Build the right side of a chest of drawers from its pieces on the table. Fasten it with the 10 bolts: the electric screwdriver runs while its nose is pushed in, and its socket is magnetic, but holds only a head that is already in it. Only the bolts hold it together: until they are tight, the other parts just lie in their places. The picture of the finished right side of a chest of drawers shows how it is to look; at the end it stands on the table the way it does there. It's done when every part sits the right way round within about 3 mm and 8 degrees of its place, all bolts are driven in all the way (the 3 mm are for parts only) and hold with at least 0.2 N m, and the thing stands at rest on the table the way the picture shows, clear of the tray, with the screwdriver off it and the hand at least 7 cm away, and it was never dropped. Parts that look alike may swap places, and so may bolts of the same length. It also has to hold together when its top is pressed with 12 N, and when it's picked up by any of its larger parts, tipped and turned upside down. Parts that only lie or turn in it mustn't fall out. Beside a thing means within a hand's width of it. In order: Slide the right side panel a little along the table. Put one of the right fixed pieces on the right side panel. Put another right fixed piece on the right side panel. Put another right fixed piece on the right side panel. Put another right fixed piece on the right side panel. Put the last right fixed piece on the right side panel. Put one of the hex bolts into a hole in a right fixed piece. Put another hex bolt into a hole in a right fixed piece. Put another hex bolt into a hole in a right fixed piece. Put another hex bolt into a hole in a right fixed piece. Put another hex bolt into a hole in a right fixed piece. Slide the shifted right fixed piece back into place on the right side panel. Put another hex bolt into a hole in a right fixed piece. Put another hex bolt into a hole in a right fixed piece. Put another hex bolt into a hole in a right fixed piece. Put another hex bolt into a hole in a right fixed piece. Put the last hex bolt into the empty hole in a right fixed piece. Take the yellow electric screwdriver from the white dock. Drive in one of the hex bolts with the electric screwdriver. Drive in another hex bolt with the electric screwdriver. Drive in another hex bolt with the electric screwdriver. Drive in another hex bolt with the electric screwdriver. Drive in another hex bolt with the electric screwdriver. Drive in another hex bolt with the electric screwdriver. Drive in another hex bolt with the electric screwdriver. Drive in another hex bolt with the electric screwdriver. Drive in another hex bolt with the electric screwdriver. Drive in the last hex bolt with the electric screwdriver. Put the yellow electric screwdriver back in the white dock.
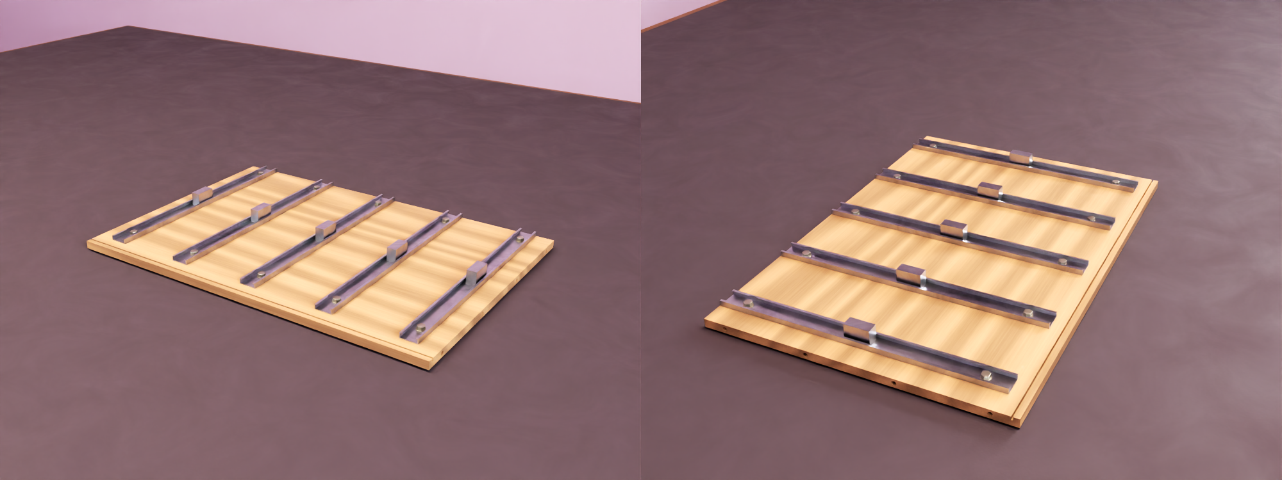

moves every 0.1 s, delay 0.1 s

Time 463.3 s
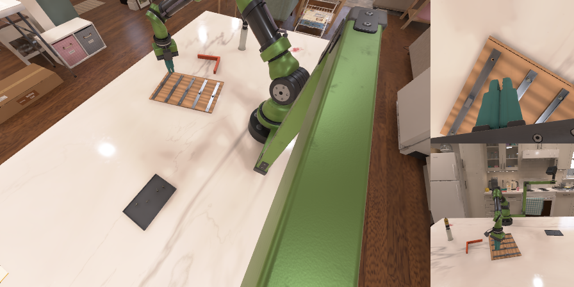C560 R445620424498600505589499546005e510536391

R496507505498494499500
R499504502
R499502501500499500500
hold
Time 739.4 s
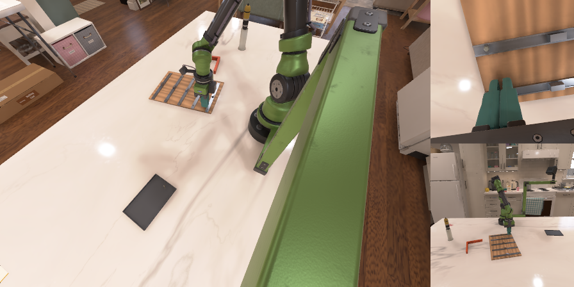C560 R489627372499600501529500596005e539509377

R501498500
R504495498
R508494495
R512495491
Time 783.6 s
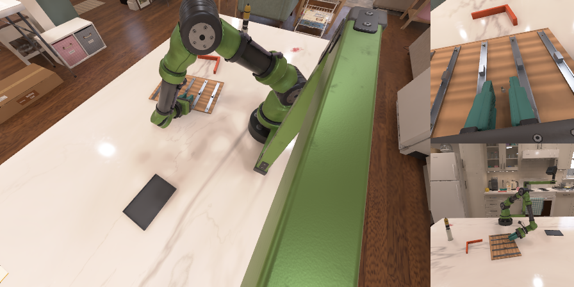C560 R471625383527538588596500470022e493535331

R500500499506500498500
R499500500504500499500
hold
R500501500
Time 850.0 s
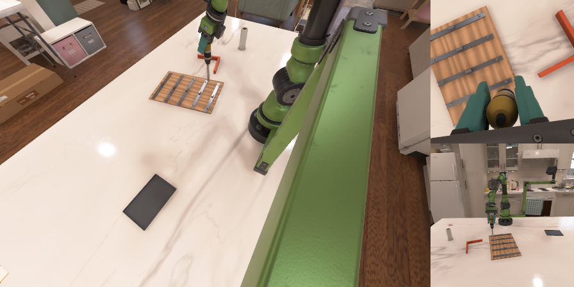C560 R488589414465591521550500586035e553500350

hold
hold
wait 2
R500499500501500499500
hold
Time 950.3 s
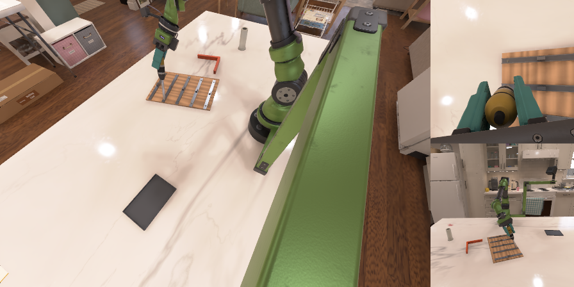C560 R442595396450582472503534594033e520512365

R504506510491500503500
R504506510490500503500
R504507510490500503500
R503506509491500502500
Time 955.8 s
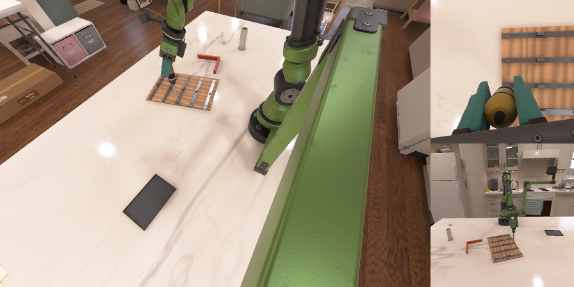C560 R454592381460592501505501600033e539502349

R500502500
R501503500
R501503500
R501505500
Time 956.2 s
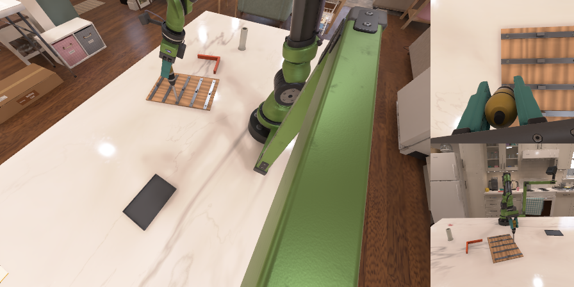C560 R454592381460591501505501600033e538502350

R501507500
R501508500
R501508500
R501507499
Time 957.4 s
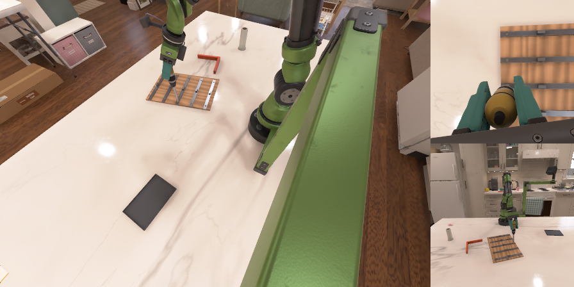C560 R454594381461592501505501600033e537503350

hold
hold
hold
hold
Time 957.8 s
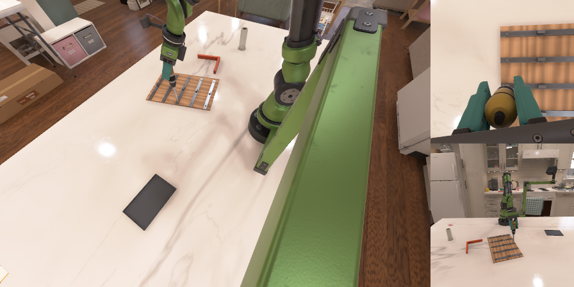C560 R454594381460592502505501600033e537503350

hold
hold
hold
hold
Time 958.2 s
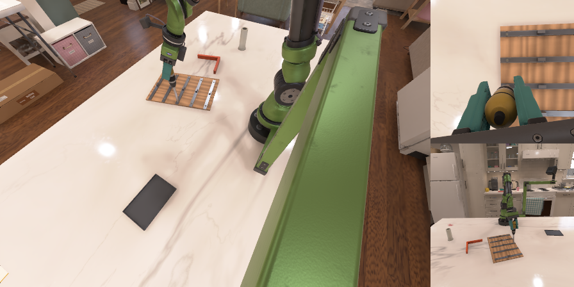C560 R454595381460592502505501600033e537503350

hold
hold
hold
hold
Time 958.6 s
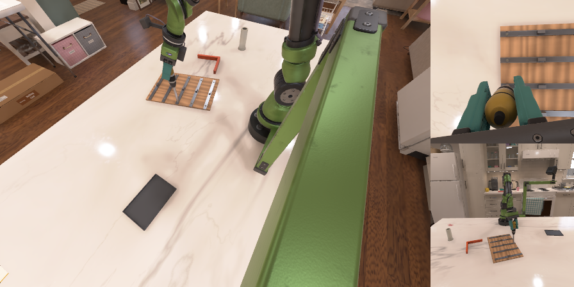C560 R454595381460592502505501600033e537503350

hold
hold
hold
hold
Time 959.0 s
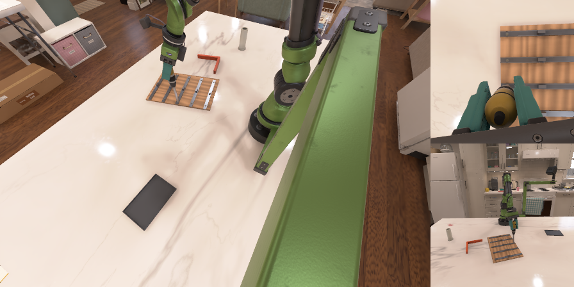C560 R454595381460592502505501600033e537503350

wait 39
R500504500
hold
R501502501
R501501501
R501501503498500501500
R502500506496500502500
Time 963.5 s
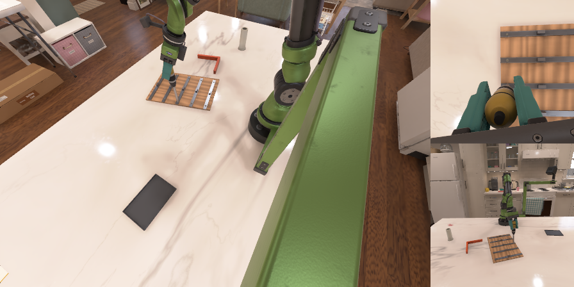C560 R454594381460592501505501600033e537503350

R504500508494500502500
R504501510493500503500
R504502511491501503500
R504502511491501503500
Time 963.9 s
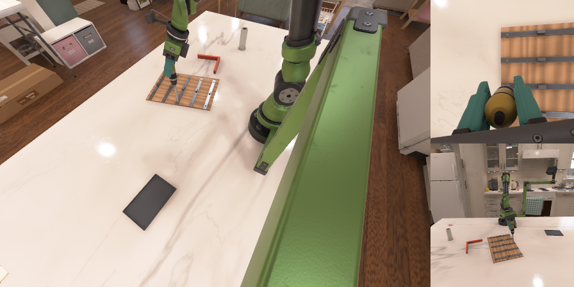C560 R456594385456590491505512599033e536503353

R504502511491500503500
R504503512491500504500
R504503512490500504500
R504503512491500503500
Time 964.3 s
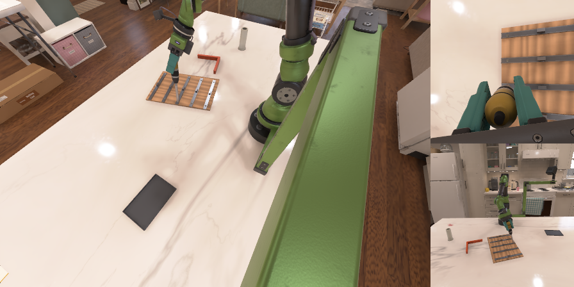C560 R457594389452586481504524597033e534504357

R504504512491500503500
R504504512491500504500
R504505511491500504500
R503505511491500503500
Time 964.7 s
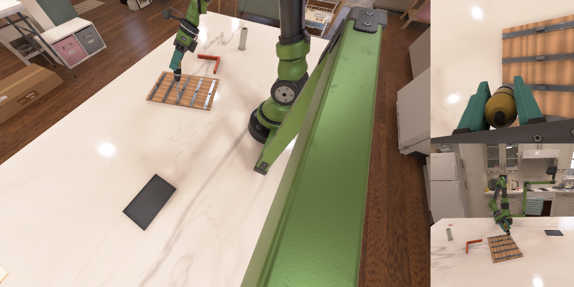C560 R459596394448579468502538592033e531507363

R504506511491501503500
R504506511491501503500
R504505510492500503500
R504503508494500503500
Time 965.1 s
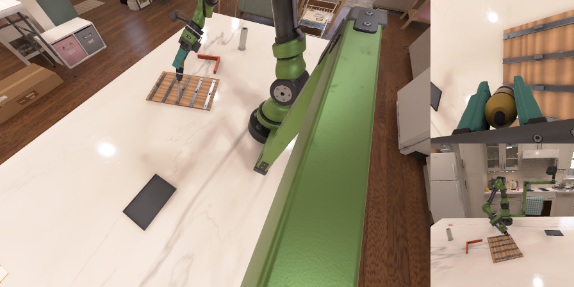C560 R461598399444571458501551586033e527511371

R504500506496500502500
R503496505
R504492501502499498500
R505489496505499498500
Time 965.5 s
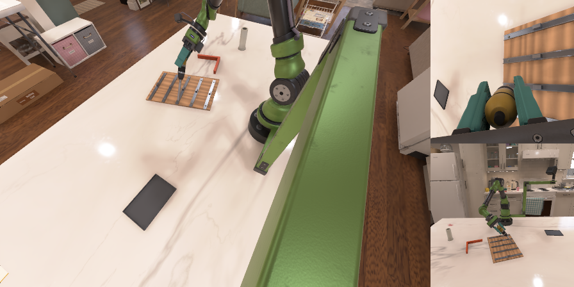C560 R462599401442567453499557582033e527513376

R507488489508500498500
R509488483512500497500
R510488480514499495500
R510489480514499494500
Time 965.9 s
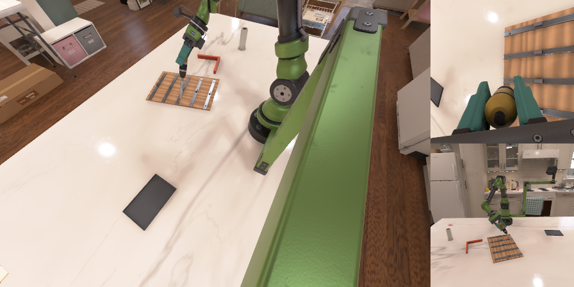C560 R465593396445575463500544590033e535505363

R510491479514500495500
R510493477514500495500
R510495476514500494500
R511496477515500494500
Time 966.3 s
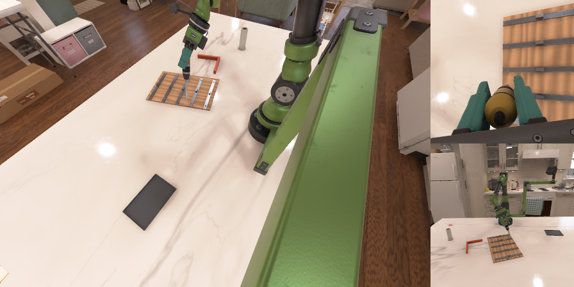C560 R469590388451585478503526596033e544502354

R510498479514501495500
R508500481511501495500
R505500486508501496500
R502499491505500498500
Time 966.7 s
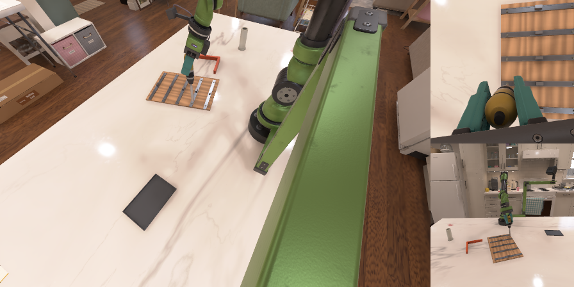C560 R473590379458591497505506600033e556500346

R501499496502500499500
hold
hold
hold
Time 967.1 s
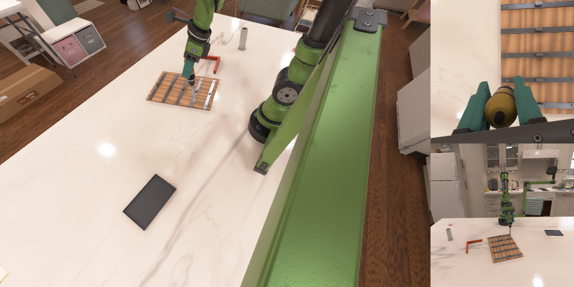C560 R474590377460592501505501600033e558500345

hold
R500500500501500500500
hold
hold
hold
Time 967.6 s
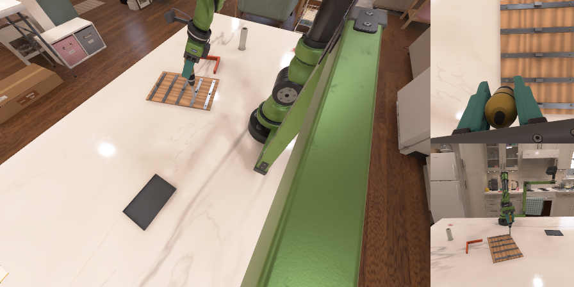C560 R474590377460592502505500600033e558500345

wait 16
R497501500
R494502500
R492503500
R492504500
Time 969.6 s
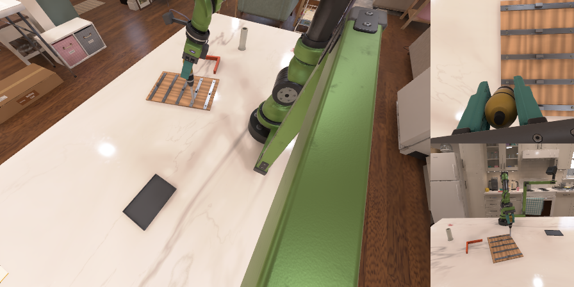C560 R472590377460592502505500600033e556500345

R495504500
R498503500
R499503501
R500503501
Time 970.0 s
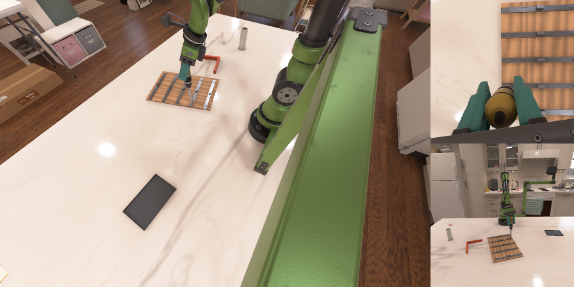C560 R470592377460592502505500600033e553500346

R500504501
R501505500
R501506500
R501507500
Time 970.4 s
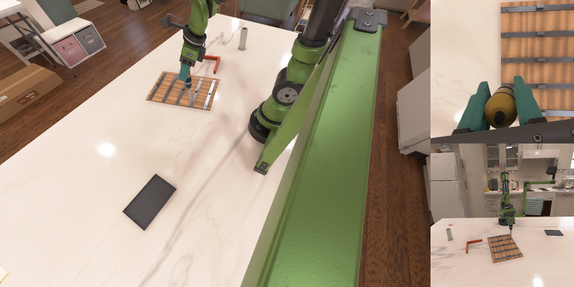C560 R470593377460592502505500600033e553500347

R500507500
R500507500
R500506500
hold
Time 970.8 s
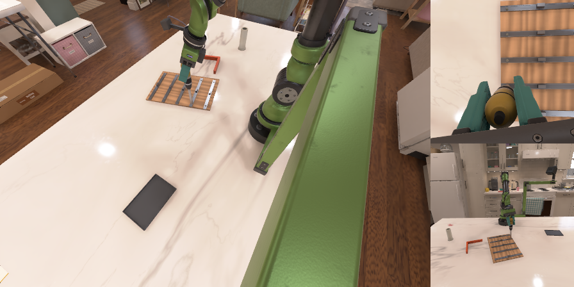C560 R470594377460592502505501600033e552500347

hold
R500506499
hold
R500506500
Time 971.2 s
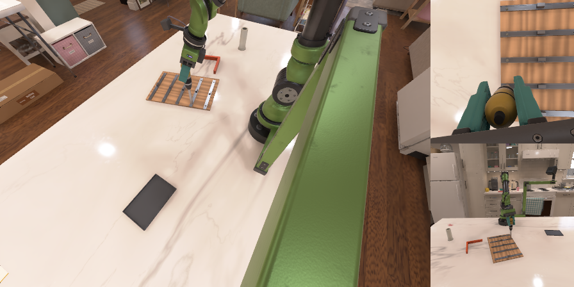C560 R470594377460592502505500600033e552500347

R500507500
hold
hold
hold
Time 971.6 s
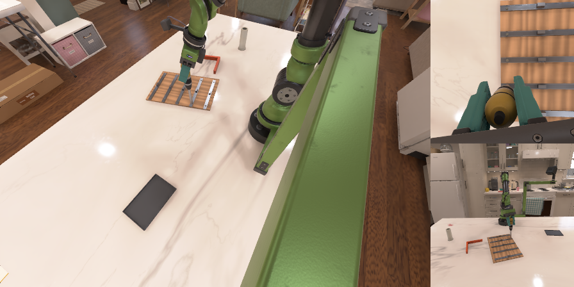C560 R470594377461592501505501600033e551500347

hold
hold
hold
hold
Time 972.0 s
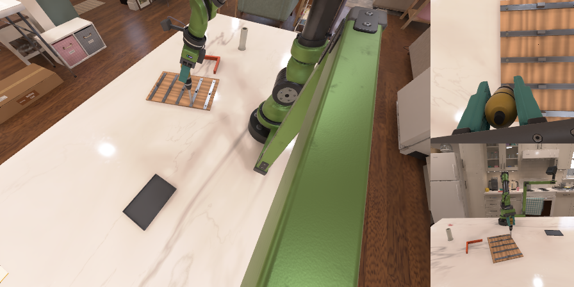C560 R470595377461592502505501600033e551500347

hold
hold
hold
hold
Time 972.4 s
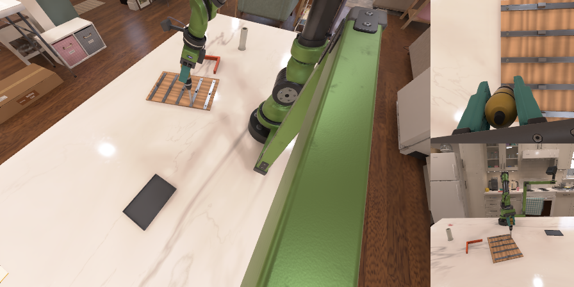C560 R470595377461592501504500600033e551500347

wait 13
R500505500
R500504500
R500502500
R500501501499500501500
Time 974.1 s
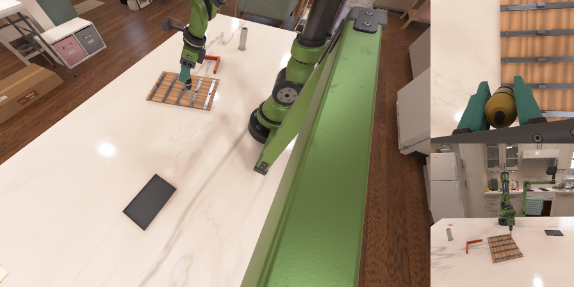C560 R470595377461592502505501600033e551500347

R501500503498500501500
R502500505496500502500
R503500507494500503500
R503501510492501503500
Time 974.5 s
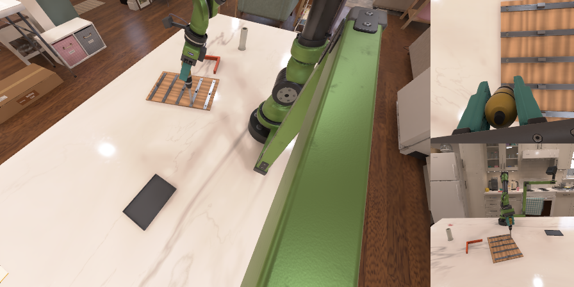C560 R471594379458591496505507600033e551500348

R504502510491501503500
R505502511491500504500
R505503511490500504500
R504503512490500504500
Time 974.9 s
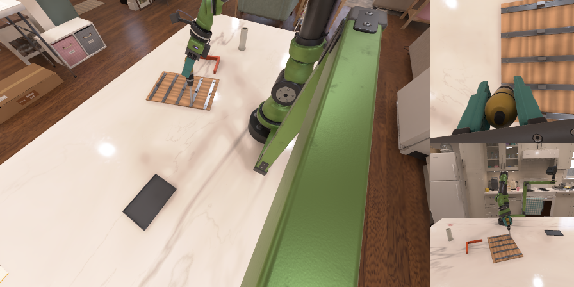C560 R473594383454588486504518598033e549501350

R504504512490501504500
R504504511490501504500
R504505511491500504500
R504505511491500504500
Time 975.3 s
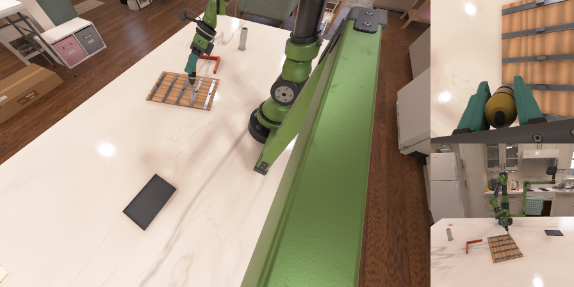C560 R474595388450582473503533594033e544502355

R505505511490500504500
R505505510491500504500
R505506510491500504500
R505506510491500503500
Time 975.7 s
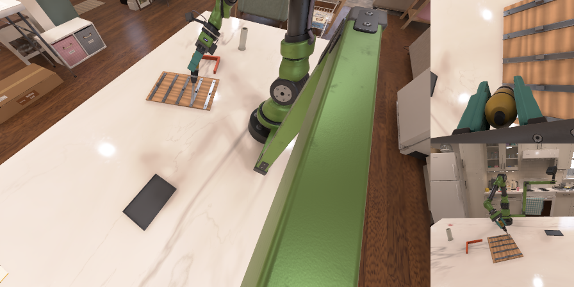C560 R477597394444573461500547588033e537505364

R504506509491500503500
R503504508493500502500
R503500507496500501500
R504496505498500500500
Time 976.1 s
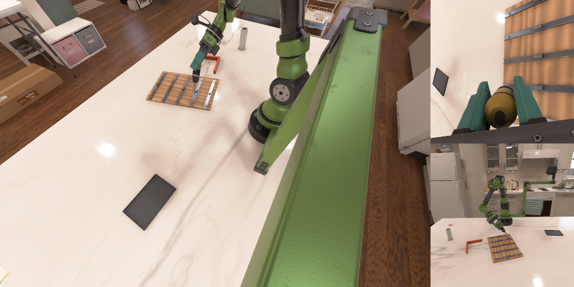C560 R478599397441567454499556583033e534508370

R504492501502499499500
R504489496505498498500
R506487490509496497500
R508486486512495497500
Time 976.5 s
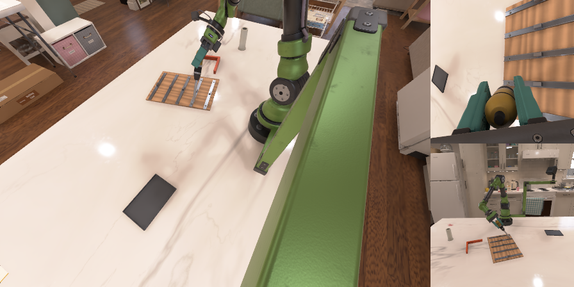C560 R480595396445571457497550586033e538505366

R508487482513495496500
R508488480514496496500
R509490479515496496500
R510492478515496495500
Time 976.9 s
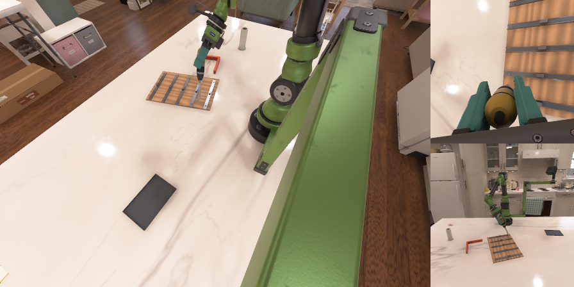C560 R483590389450581468494534594033e546501355

R510495477514496495500
R511498476514496496500
R511500478514497497500
R509500481512498497500
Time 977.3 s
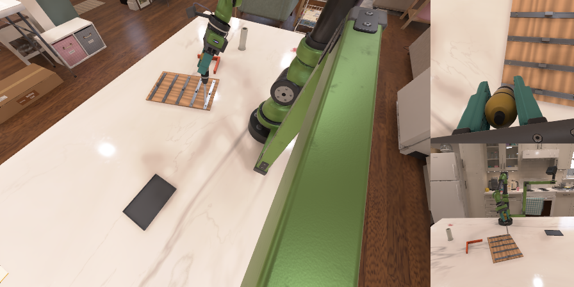C560 R488589379457589484490513599033e561500343

R507500486509498497500
R504500491506499498500
R502500495
hold
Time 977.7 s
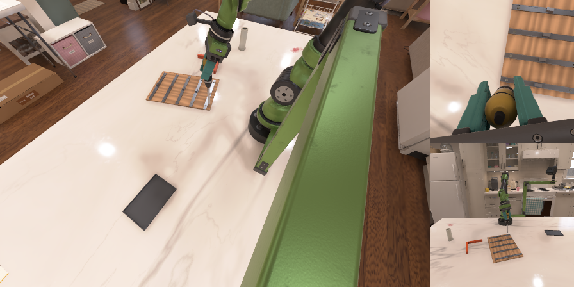C560 R490589373461592495489501599033e569502336

R500500500500499500500
hold
R500499500
hold
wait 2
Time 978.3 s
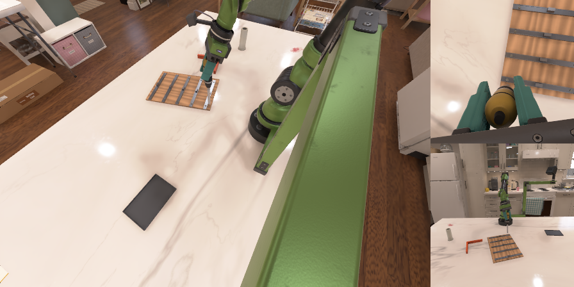C560 R490589373461592495488501599033e569502336

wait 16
R500500500
R497501499
R494503499
R491504499
R491505499
R494504500
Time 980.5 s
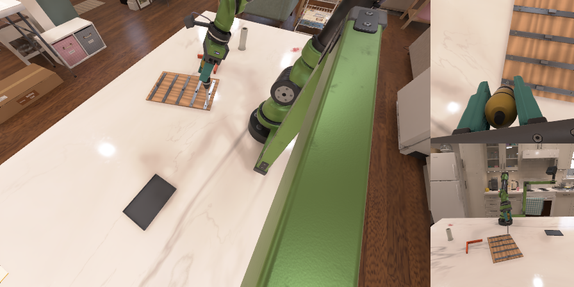C560 R488591373461592495488501599033e567501338

R498503501
R499503501
R499503501
R500505500
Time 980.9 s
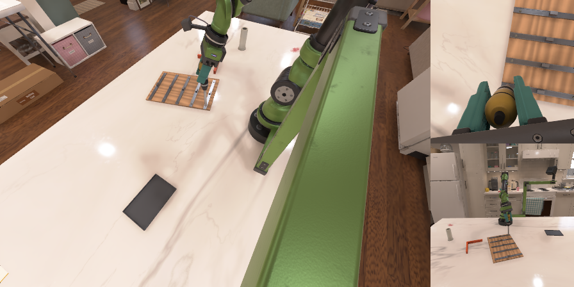C560 R486592373461592495488501599033e565501339

R501505500
R501505499
R500507500
R500507499
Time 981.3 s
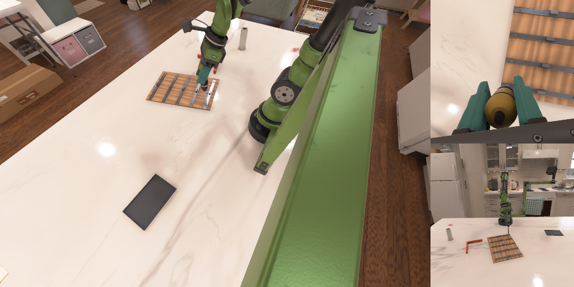C560 R486594373460592495488501599033e564501340

hold
R501506499
hold
hold
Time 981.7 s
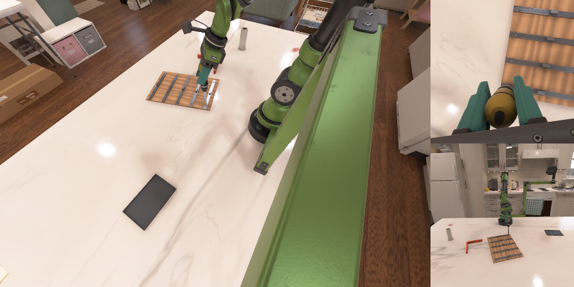C560 R486594373461592495488501599033e564501340

R501507499
hold
R501507499
hold
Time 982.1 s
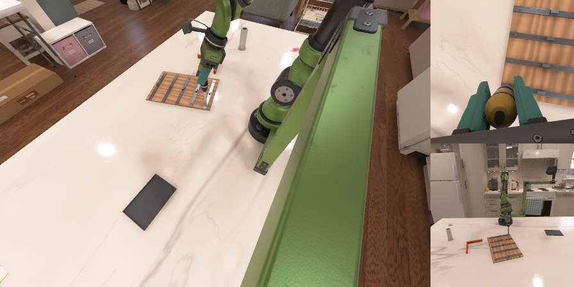C560 R486594373461592495488501599033e564501340

R501507499
hold
hold
hold
